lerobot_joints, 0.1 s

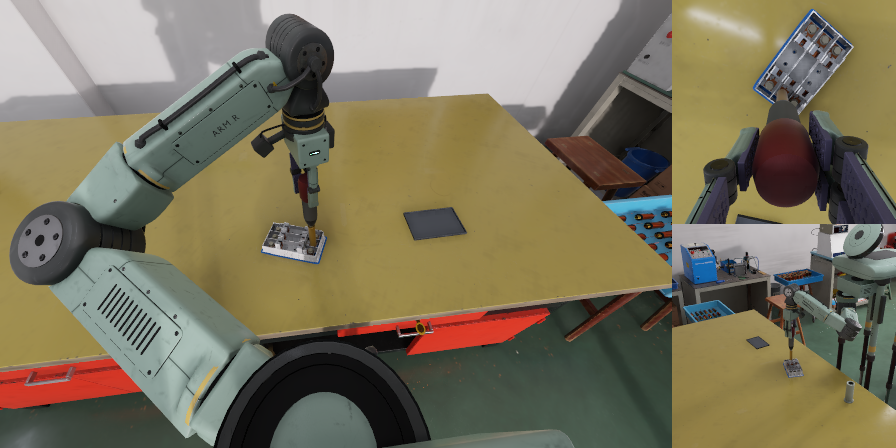R joints -56 93 62 118 -105 -114 7, 623 4 205, 2 3 -100, 95 32 3, 36. Torso joints 608. Base. Camera 232 -8 573, 63 -7 -77, -11 -99 0
{"j1.pos": -56.1, "j2.pos": 92.9, "j3.pos": 62.3, "j4.pos": 117.6, "j5.pos": -104.6, "j6.pos": -114.3, "j7.pos": 6.6, "grip.pos": 30, "t1.pos": 608.4, "forward.pos": 0.0, "left.pos": 0.0, "turn_left.pos": 0.0}

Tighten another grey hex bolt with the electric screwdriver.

{"j1.pos": -55.8, "j2.pos": 91.0, "j3.pos": 62.1, "j4.pos": 117.6, "j5.pos": -103.5, "j6.pos": -115.2, "j7.pos": 6.8, "grip.pos": 0, "t1.pos": 609.6, "forward.pos": 0.2, "left.pos": 0.0, "turn_left.pos": 0.0}
